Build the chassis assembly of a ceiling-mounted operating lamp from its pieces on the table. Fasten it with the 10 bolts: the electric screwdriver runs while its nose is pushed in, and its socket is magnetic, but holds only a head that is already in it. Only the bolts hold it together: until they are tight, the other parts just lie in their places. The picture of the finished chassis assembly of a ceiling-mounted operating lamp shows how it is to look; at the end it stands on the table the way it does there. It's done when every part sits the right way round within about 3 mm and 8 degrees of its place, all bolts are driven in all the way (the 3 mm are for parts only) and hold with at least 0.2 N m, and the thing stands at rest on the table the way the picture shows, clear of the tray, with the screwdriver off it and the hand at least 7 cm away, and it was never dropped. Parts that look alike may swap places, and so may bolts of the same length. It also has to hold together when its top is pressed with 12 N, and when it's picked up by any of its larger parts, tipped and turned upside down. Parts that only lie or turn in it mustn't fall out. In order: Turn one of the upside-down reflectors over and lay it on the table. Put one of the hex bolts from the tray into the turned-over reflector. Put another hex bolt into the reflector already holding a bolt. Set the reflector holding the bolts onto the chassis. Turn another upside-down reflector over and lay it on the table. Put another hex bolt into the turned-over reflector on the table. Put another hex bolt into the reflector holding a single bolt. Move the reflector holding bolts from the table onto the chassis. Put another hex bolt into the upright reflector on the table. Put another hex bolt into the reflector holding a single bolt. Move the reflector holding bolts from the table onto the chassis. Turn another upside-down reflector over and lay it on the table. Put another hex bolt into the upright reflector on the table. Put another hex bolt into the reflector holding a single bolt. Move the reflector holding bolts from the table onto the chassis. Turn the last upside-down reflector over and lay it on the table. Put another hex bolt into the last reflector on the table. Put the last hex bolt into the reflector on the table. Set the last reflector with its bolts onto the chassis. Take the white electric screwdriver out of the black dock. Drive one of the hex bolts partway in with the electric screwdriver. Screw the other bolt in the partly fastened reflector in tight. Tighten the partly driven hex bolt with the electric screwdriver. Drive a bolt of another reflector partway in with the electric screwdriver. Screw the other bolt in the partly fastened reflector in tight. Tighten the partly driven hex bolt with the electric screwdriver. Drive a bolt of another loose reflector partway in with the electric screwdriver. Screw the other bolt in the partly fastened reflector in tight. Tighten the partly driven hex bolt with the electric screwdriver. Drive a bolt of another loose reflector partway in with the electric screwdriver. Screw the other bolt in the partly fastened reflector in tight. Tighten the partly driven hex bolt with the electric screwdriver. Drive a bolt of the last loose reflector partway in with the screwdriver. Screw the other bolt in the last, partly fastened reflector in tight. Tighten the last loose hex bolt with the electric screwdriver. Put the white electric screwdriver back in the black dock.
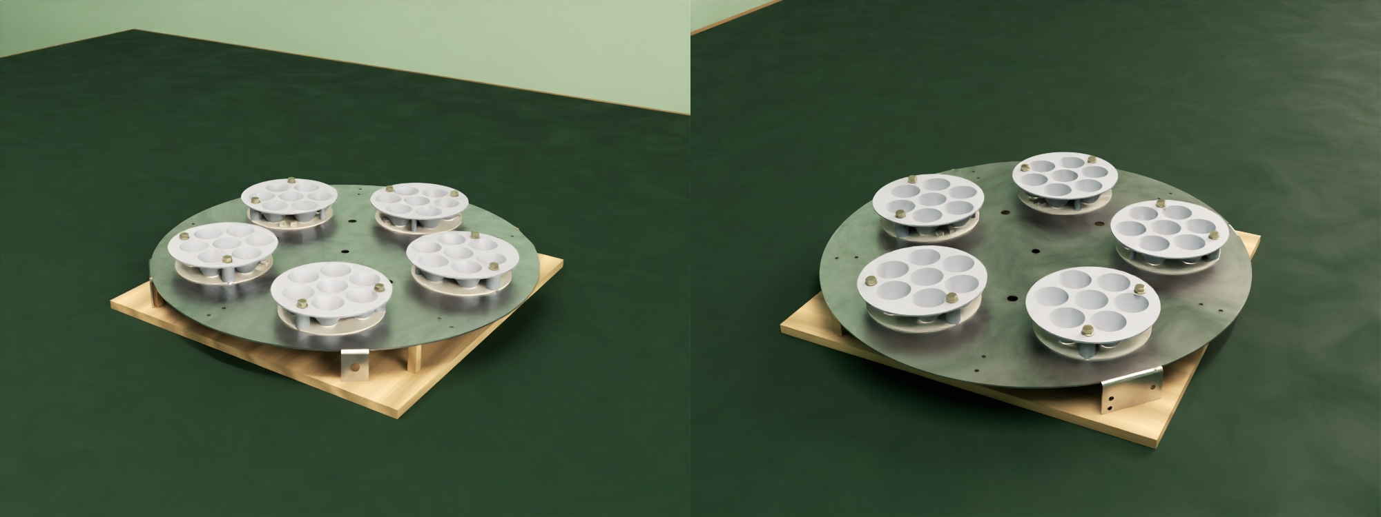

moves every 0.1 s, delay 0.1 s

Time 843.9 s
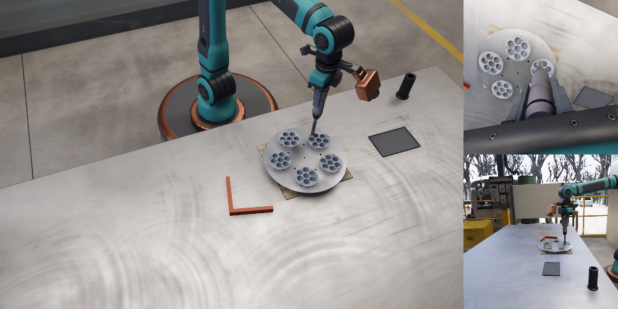C551 R571710474502600499560500580033

hold
R500502501
hold
hold
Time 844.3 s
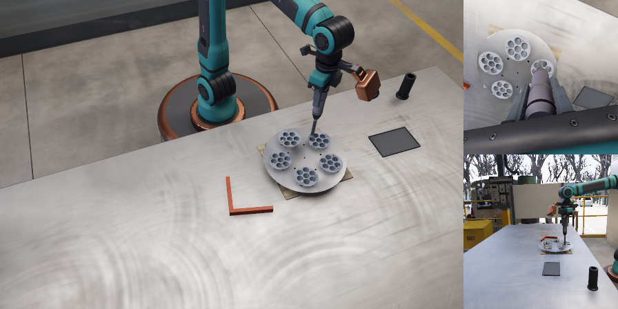C551 R571710474501600499560500580033

R499502501
hold
R499503500
hold
